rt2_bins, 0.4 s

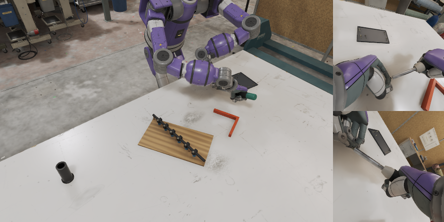R 597 -4 791, 35 3 -94, -10 99 -1, 0, tips 35 64 103, 20 37 68, 5 36 68, -9 34 62. L 447 -16 788, 67 -41 -62, -11 -88 46, 0, tips 19 -41 106, 19 -54 107, 7 -45 63, -10 -43 56. Base. Camera 1149 -800 1596, -61 39 -69, 53 85 1

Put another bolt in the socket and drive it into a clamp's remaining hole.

0 128 128 128 128 128 128 255 128 128 128 128 128 128 128 128 128 128 128 128 131 129 130 128 128 128 255 129 130 129 128 127 129 128 129 129 128 129 129 128 128 128
